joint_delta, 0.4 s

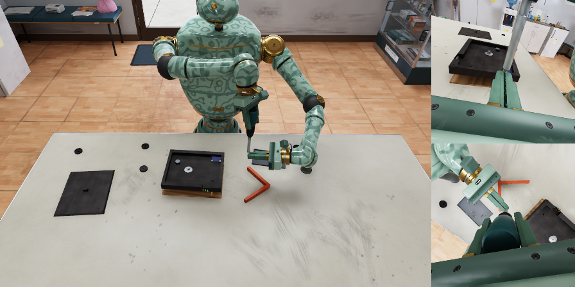R joints 116 -6 -83 65 128 -105 56, 539 121 295, 16 19 -97, 75 -66 0, 37. L joints 62 38 -56 68 -66 93 -122, 539 129 128, -18 -97 -16, -98 18 1, 2. Torso joints 245. Base. Camera 1406 -3 991, -74 -1 -68, -1 100 0

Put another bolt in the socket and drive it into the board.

R494500498505493506500463 L500500500501500500500499 B500500500
